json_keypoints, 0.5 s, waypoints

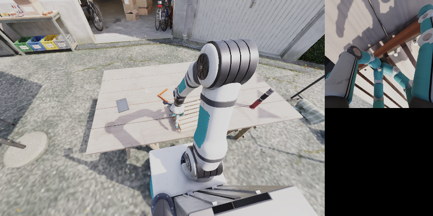R 435 -15 839, 0 0 -100, 10 -99 0, 0, tips 0 -8 132, 97 -32 141, 5 7 132, -5 5 132, -97 -32 140. Base. Head -11 55. Camera 13 173 1573, 57 -11 -82, -18 -98 0
{"arm": {"points": [435.9, -15.5, 959.0, 434.5, -5.3, 839.0, 436.5, -25.2, 839.0], "thumb": [0.0, -8.0, 132.1], "index": [97.1, -31.5, 140.9], "middle": [4.9, 6.6, 132.1], "ring": [-5.0, 5.5, 131.6], "little": [-96.9, -31.8, 140.4]}, "base": [0.0, 0.0, 0.000], "head": [-0.185, 0.954]}

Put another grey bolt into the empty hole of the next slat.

{"arm": {"points": [436.5, -14.8, 951.0, 434.3, -4.6, 831.0, 436.7, -25.9, 831.1], "thumb": [0.0, -6.9, 131.0], "index": [95.5, -31.0, 141.0], "middle": [3.7, 3.9, 130.2], "ring": [-4.0, 5.6, 131.2], "little": [-98.0, -32.0, 139.8]}, "base": [-0.2, 0.0, 0.000]}
